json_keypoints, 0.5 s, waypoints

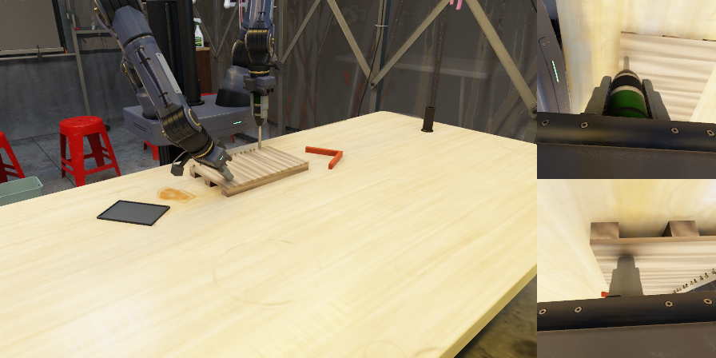R 447 -156 43, -7 61 -79, -99 -12 0, 0. L 290 72 155, 0 0 -100, 100 3 0, 38. Base. Camera 1322 -703 477, -72 57 -40, 62 78 0
{"right": {"points": [455.8, -229.7, 137.9, 456.7, -155.1, 43.4, 436.9, -157.6, 43.4]}, "left": {"points": [290.4, 72.4, 275.4, 318.8, 73.1, 155.3, 261.1, 71.6, 155.6]}, "base": [0.0, 0.0, 0.000]}

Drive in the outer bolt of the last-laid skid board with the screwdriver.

{"right": {"points": [455.7, -229.1, 135.5, 456.8, -154.8, 40.7, 436.8, -157.3, 40.7]}, "left": {"points": [290.1, 72.5, 269.8, 313.9, 73.1, 149.8, 266.3, 71.8, 149.8]}, "base": [0.0, -0.1, 0.000]}
